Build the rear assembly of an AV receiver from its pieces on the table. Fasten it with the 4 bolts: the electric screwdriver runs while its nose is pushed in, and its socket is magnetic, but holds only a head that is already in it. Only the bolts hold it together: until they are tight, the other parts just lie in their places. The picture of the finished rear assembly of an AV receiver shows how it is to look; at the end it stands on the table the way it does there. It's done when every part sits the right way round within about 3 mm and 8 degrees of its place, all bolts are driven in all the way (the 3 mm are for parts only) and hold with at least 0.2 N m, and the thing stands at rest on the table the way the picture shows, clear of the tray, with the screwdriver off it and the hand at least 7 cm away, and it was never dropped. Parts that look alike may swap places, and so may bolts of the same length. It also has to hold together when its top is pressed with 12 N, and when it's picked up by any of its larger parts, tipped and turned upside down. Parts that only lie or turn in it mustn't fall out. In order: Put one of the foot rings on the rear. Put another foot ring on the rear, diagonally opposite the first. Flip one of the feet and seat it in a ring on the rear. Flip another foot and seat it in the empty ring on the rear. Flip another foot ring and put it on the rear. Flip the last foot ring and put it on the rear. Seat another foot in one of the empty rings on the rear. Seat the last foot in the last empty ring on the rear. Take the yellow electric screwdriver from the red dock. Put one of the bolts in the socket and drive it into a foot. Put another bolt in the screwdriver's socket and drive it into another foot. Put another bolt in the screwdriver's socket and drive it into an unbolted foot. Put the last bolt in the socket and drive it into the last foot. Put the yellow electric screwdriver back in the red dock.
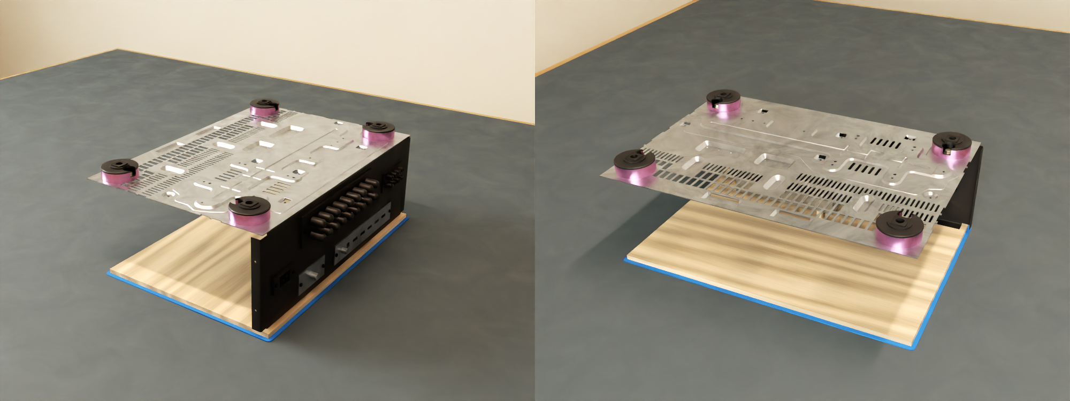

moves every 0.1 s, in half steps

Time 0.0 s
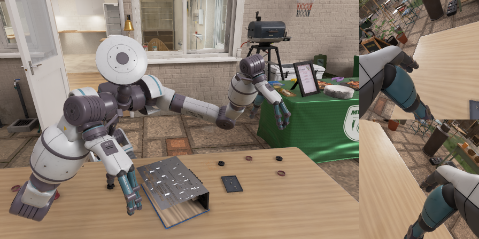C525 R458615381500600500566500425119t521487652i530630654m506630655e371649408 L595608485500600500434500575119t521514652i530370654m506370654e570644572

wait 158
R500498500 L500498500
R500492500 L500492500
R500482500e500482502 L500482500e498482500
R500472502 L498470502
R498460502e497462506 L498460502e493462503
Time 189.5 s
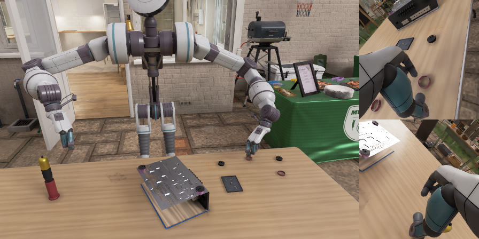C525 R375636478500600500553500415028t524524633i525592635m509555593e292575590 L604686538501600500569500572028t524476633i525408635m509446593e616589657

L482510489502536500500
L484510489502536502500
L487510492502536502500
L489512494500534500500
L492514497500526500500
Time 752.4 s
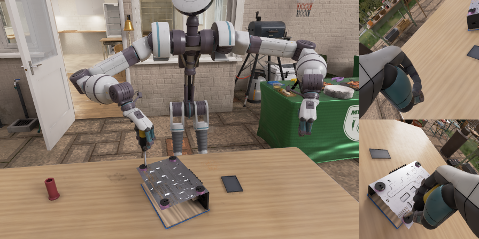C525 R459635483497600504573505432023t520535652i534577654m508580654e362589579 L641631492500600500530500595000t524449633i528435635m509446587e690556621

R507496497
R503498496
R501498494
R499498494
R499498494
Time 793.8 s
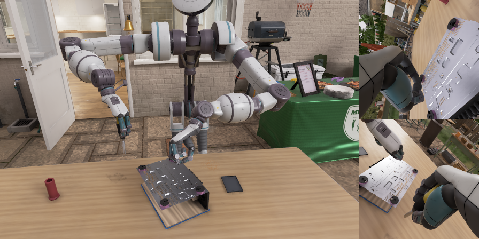C525 R435621486500600500554500416024t520534652i534576654m508580653e348546594 L500647457510580441592515536000t524449633i528435635m509446587e626603543

L391512475486520500500e421512464
L393512475484520499500
L393514475484520499500
L397514476486518502500e421508474
L406510477487516502500
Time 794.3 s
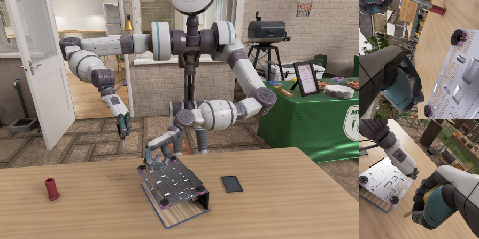C525 R435621486500600500554500416024t520534652i534576654m508580653e348546594 L473649451501572431597517519000t524449633i528435635m509446587e605605535

L422508482487514502500
L446508486492512501500
L469506491494508501500
L489500494
Rt504532488
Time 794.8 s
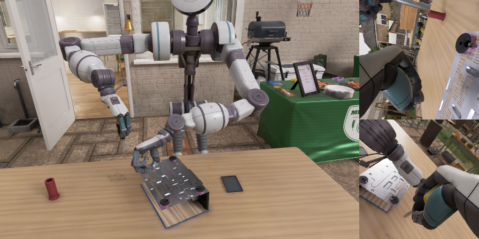C525 R435621486500600500554500416024t520534652i534576654m508580653e348546594 L462651448496568427598518511000t524449633i528435635m509446587e595606532

hold
hold
Ri498489496
L500500500
hold
hold
hold
hold
Rt503532489
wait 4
Rm499483493
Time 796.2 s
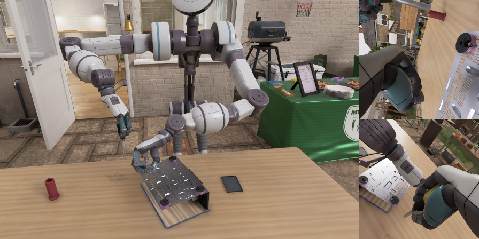C525 R435621486500600500554500416024t521534652i534576654m508580653e348546594 L462651448495568427598519511000t524449633i528435635m509446587e595606532

hold
hold
hold
hold
hold
hold
Rt502532488
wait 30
L506500503502498500500
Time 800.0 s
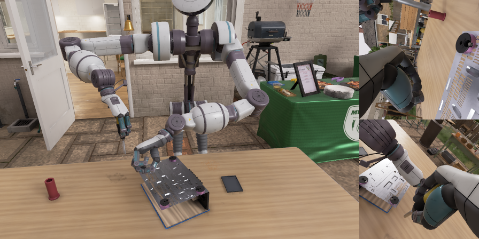C525 R435621486500600500554500416023t521534652i534576654m508580653e348546594 L462651448495568427598519511000t524449633i528435635m509446587e595606532

L515498507504496501500
L534494514506492501500
Rt501532488 L555490524508488499500
L576490532512484500500e558500518
L591488536516480501500
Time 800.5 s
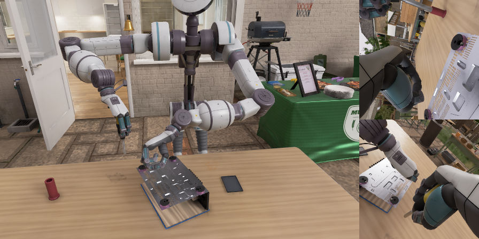C525 R435621486501600500554500416023t520534652i534576654m508580653e348546594 L475649453502573432596518522000t524449633i528435635m509446587e603607535

L599486540518476501500
L600486542520476501500
L600484542518476501500e572496531
L600486542518476501500
L602486542518474503500
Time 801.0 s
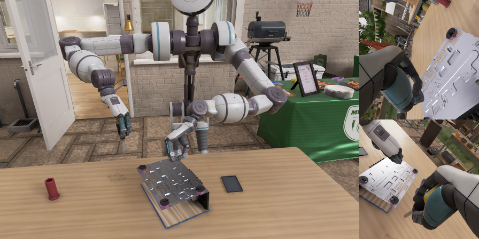C525 R435621486501600500554500416023t520534652i534576654m508580653e348546594 L500646464512583446589515543000t524449633i528435635m509446587e622607544

L602488542520474503500e572490541
L604486543519476505500
L602488542517476505500
R502500500502500502500 L604490543517476505500
R502498500 L604490543517476507500e572482551
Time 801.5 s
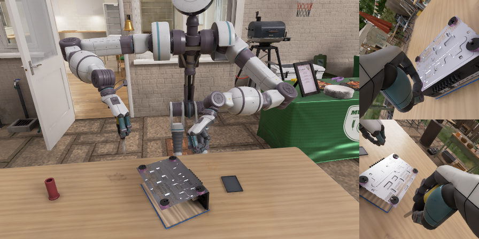C525 R435621486500600500554500416023t520534652i534576654m508580653e348547594 L523644475517590460579512560000t524449633i528435635m509446587e640605556

L606488541517476507500
L606488541517474509500
L606486541517474509500
L604488543517476509500e571462567
L604490543517476509500
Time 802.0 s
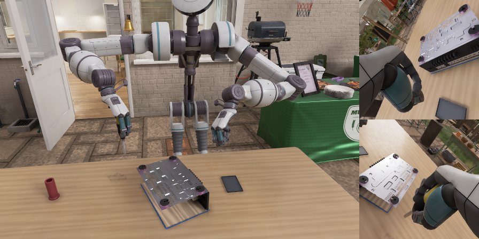C525 R435621486500600501554501416023t520534652i534576654m508580653e348547594 L549641486516596477564508577000t524449633i528435635m509446587e659598572

L604488543514476511500
L604490543514476513500
L604490543514476513500
L604488543514476513500e562438586
L604488543514476513500
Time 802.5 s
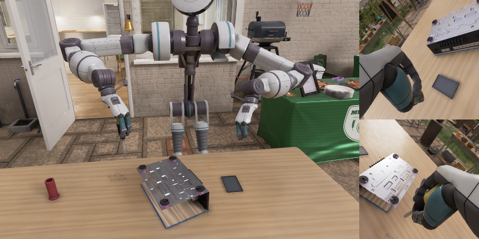C525 R435621486500600501554501416023t520534652i534576654m508580653e348547594 L578638498508599492544504590000t524449633i528435635m509446587e676586593

L599488540512478512500
Rt503532488 L589490536510480512500
L570492529508484510500
L549494519505488507500
L529498511504494503500
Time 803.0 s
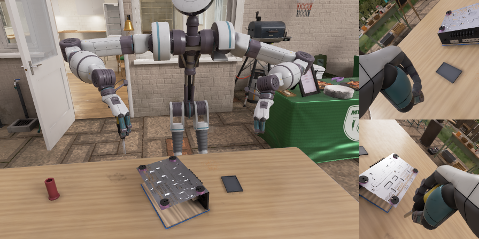C525 R435621486500600501554501416023t520534652i534576654m508580653e348548594 L595636506500600499530501595000t524449633i528435635m509446587e685572611

hold
hold
hold
hold
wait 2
B500496500
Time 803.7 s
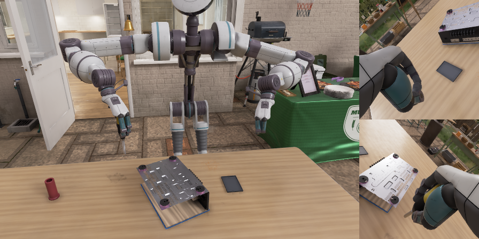C525 R435621486500600501554501416023t520534652i534576654m508580653e348548594 L596636506500600500530500595000t524449633i528435635m509446587e686571612

B500488500
B500480500
L494498501500500500500 B500475500
B501474500
B501479500
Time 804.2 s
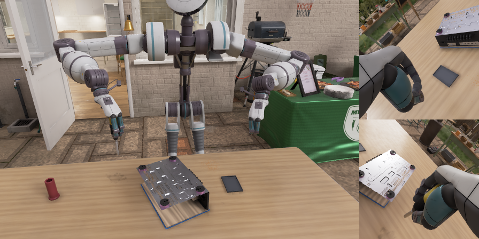C525 R426621485500600501554501416023t520534652i534576654m508580653e339548592 L587636505500600500530500595000t524449633i528435635m509446587e677571611

B500488500
R508496499500500500500
hold
hold
hold
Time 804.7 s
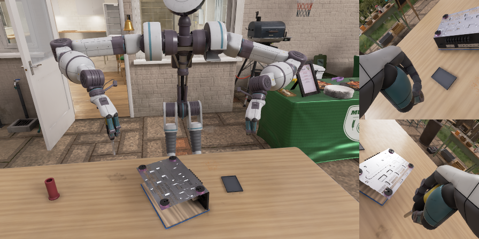C525 R424621484500600501554501416023t520534652i534576654m508580653e336548592 L585636505500600500530501595000t524449633i528435635m509446587e674571611

hold
hold
hold
hold
hold
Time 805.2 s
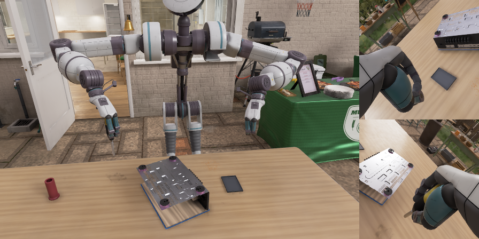C525 R423621484500600501554501416023t520534652i534576654m508580653e336548592 L584636505500600500530500595000t524449633i528435635m509446587e674571611

hold
hold
hold
hold
hold
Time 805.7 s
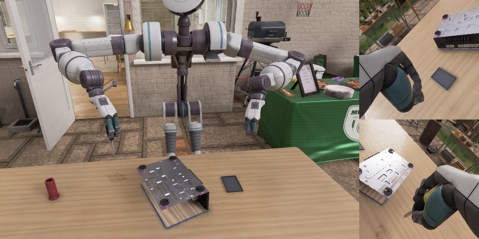C525 R423621484500600501554501416023t520534652i534576654m508580653e336548592 L584636505500600500530500595000t524449633i528435635m509446587e674571611

hold
hold
hold
hold
Re500514502
Ri497489496e501526504
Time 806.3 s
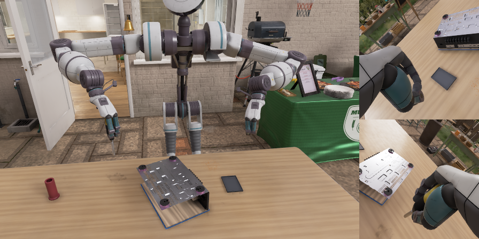C525 R423621484500600501554500416023t520534652i534576654m508580653e336549592 L584636505500600500530500595000t524449633i528435635m509446587e674571611

Re501536506
Re503544509
Ri498488496e505558509
Re508566512
Rt502532489e512578512
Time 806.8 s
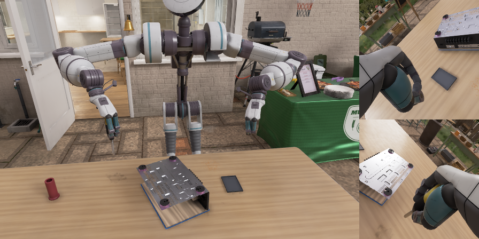C525 R423622484500600501554501416023t520534652i534576654m507580653e337561594 L584636505500600500530500595000t524449633i528435635m509446587e674571611

Re516582511
Re519584507
hold
Re508522501
hold
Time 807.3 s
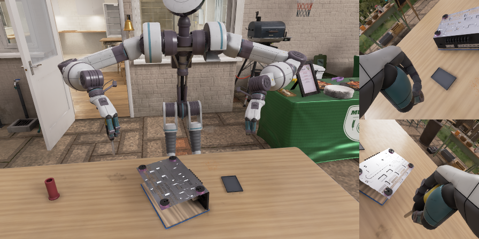C525 R423621484500600501554500416024t520534652i534576654m507580653e340576596 L584636505500600500530500595000t524449633i528435635m509446587e674571611

hold
hold
hold
hold
R498498500
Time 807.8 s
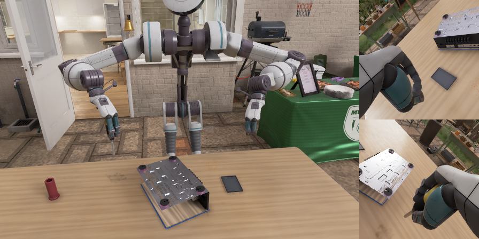C525 R423621484500600501554501416024t520534652i534576654m507580653e341577596 L584636505500600500530500595000t524449633i528435635m509446587e673570611

R488498498500504500500
R477498494500510500500
R456502486500518500500
R436506481500524500500
R417508473502532500500
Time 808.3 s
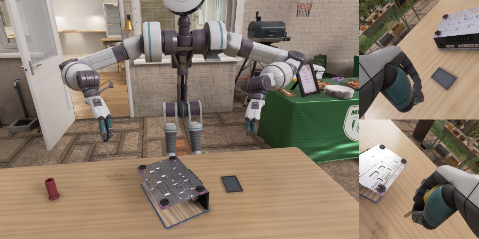C525 R415622482500600501544501410024t520534652i534576654m507580653e340577599 L584636505500600500530500595000t524449633i528435635m509446587e673570611

R410508470502536502500
R402508467502538502500
R402510469502540502500
R400510466502540502500
R402510467502540502500
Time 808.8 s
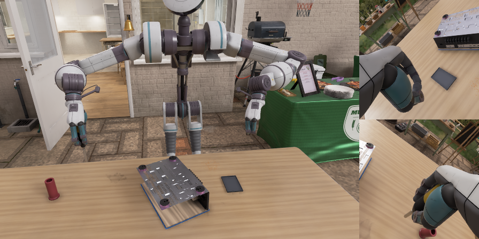C525 R394624475501600503516503401024t520534652i534576654m507580653e341580603 L584636505500600500530500595000t524449633i528435635m509446587e673570611

R402510469500538502500
R402510469500540502500
R400510468502540502500
R400508466502538502500
R410508472500534502500
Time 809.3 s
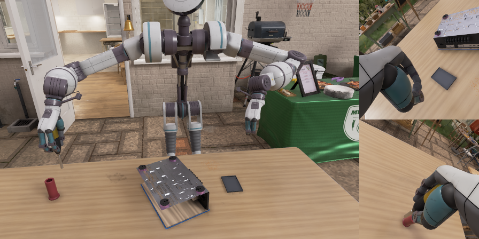C525 R366628466502600504479505402024t520534652i534576654m507580653e342581601 L584636505500600500530500595000t524449633i528435635m509446587e673570611

R425508479500530502500
R446504486500522502500
R465498490500516502500
R483496493
hold
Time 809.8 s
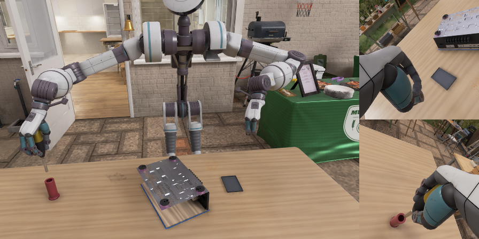C525 R353629462503600504462505408024t520534652i534576654m507580653e342582598 L584636505500600500530500595000t524449633i528435635m509446587e673570611

hold
hold
hold
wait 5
R500502500
R500508500
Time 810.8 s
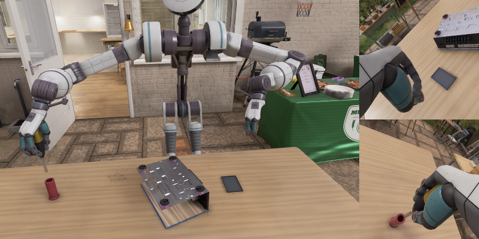C525 R353630462502600504462504407024t520534652i534576654m507580653e342582598 L584636505500600500530500595000t524449633i528435635m509446587e673570611

R498518500500500498500
R498526498
R498538498
R500544498
R500550500e506520503
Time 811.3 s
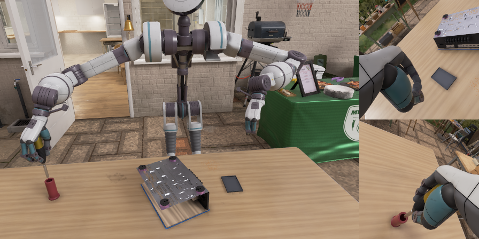C525 R353637461503600504463505407024t520534652i534576654m507580653e344586598 L584636505500600500530500595000t524449633i528435635m509446587e673570611

R500550500498500500500
R500558502
R500556500
R500556502
R500552500t501532488
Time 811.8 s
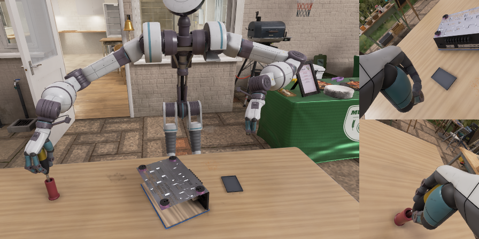C525 R353651461503600504463505407023t520534652i534576654m507580653e346593599 L584635505500600500530500595000t524449633i528435635m509446587e674571611

R500538500
R502526500
R502512500m501483493
hold
hold
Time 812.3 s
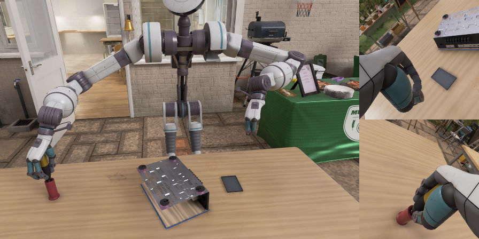C525 R353659461503600504463505407024t520534652i534576654m509580653e348596599 L584636505500600500530500595000t524449633i528435635m509446587e674571611

R500498502
Rt502532488
hold
R500498500
R500502500t503532488
R500506500
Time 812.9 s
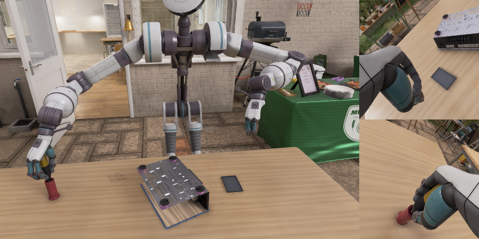C525 R353660461503600504463504407024t520534652i534576654m509580654e348596599 L584636505500600500530500595000t524449633i528435635m509446587e674571611

R500508500m499483493
R500508500
R502508500
R502510500
R500508500
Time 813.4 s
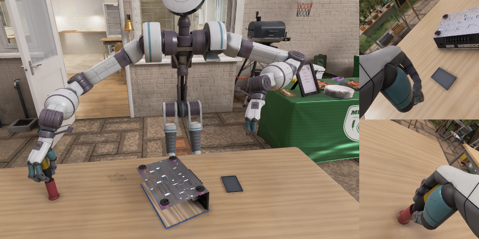C525 R353663462503600504462505407024t520534652i534576654m509580653e349598599 L584636505500600500530500595000t524449633i528435635m509446587e674571611

R500506500
hold
R500498500
Rt504533489
hold
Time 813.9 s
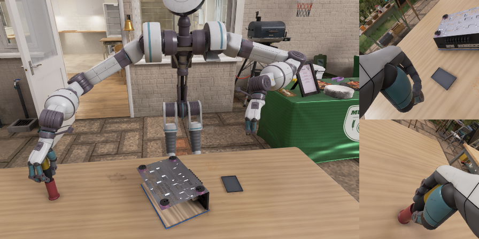C525 R353663462503600504462505407024t520534652i534576654m509580653e349598599 L584636505500600500530500595000t524449633i528435635m509446587e674571611

hold
Rt503533488
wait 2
R498498498t502519495i499494498m500490496
R498498498500500500500t500502500i500499500m500499500
Rt500499500i500501500m500501500
hold
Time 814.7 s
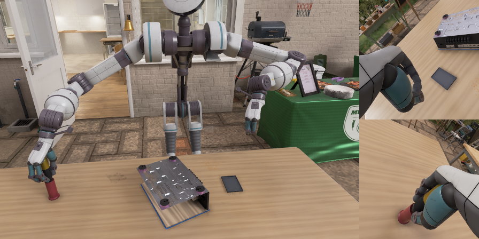C525 R353663461503600504462505407027t520531653i534577654m509581654e349598598 L584636505500600500530500595000t524449633i528435635m509446587e674571611

Ri500501500m500501500
Rt500501500i500501500m500501500
Rt500498499i500505500m500505500
Rt501495500i500512500m500510500
Rt501491499i499515500m500512500
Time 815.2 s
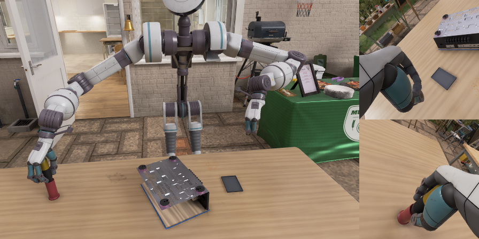C525 R353663461503600504462505407036t520528653i534583654m509587654e349598598 L584636505500600500530500595000t524449633i528435635m509446587e674571611

Rt501490500i499513500m500511500
Rt500494500m500506500
Rm500502500
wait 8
Rt500499500i500502500m500501500
R500496500 Lt500505501i499494501m500500501
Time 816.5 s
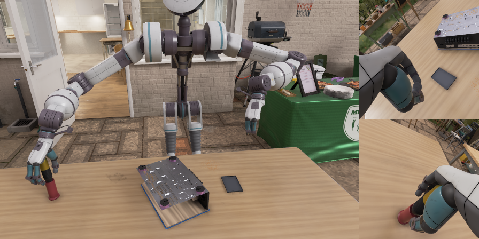C525 R353663461503600504462505407057t521519653i533597654m509597654e349598598 L584636505500600500530500595000t524449633i528435635m509446587e674571611

R500488500i500502500m500502500 Lt500517501i498482501m500500503
R500472500t500496500i500504500m500504500 Lt500524501i497477500
R500458500t500498500i500502500m500502500 Lt500520501i498482499m500500503
R500438500t500495500i500504500m500504500 Lt500513501i498488499m500500504
R500424502t501499500i500501500m500501500 Lt500505499
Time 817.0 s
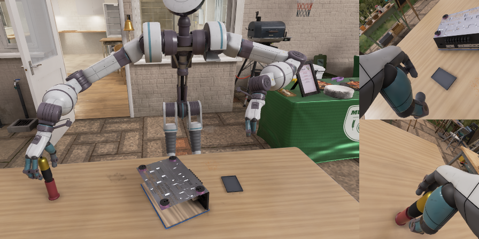C525 R353653461503600503462504407065t521515653i533601654m509601654e347594599 L584636505500600500530500595026t524475635i525409635m509446592e674571611

R500408500t501496500i500504500m500504500 Li500497500
R500404500t500499500i500501500m500501500
R500408498t500496500i500504500m500504500
R500422498t500499500i500501500m500501500
R500444500t500496500i500504500m500504500
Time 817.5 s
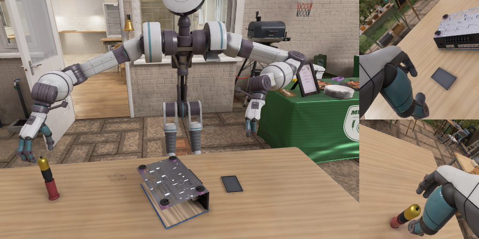C525 R353631461503600503462504407072t521512653i534604654m509604654e343584598 L584636505500600500530500595028t524475633i525408635m509446593e674571611

R498464500t500496500i500504500m500504500
R498482500
hold
hold
hold
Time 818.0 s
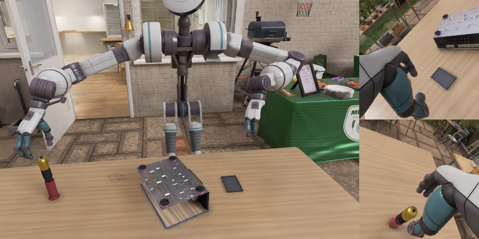C525 R353628461503600504462505407079t521508653i534608654m509608654e342582598 L584636505500600500530500595028t524475633i525408635m509446593e674571611

hold
hold
hold
hold
hold
